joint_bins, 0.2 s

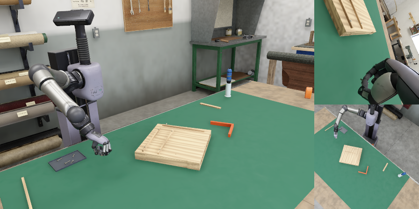R joints 138 51 8 84 -30 -23 -48, 564 -373 90, 8 -17 -98, 89 46 -1, 0, tips 15 34 90, 16 45 91, 5 37 57, -9 35 51. Torso joints 676. Base. Camera 1284 -924 654, -56 74 -37, 80 59 -4

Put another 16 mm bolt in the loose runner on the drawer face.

124 107 116 128 135 143 153 0 128 128 128 128 128 128 128 128 128 128 128 128 128 128 128 128
